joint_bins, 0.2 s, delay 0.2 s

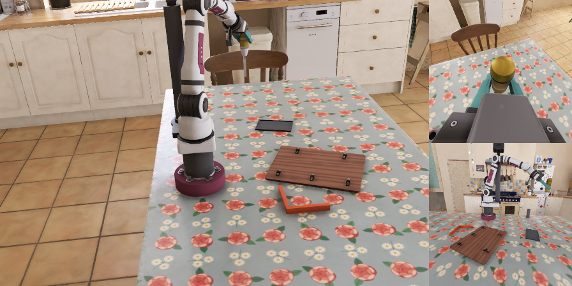R joints -69 12 99 -21 22 14, 216 506 345, 35 69 -63, 88 -47 -2, 36. Camera 45 -1306 819, 1 89 -46, 100 -4 -7

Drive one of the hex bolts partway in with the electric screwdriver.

126 128 133 78 146 186 84
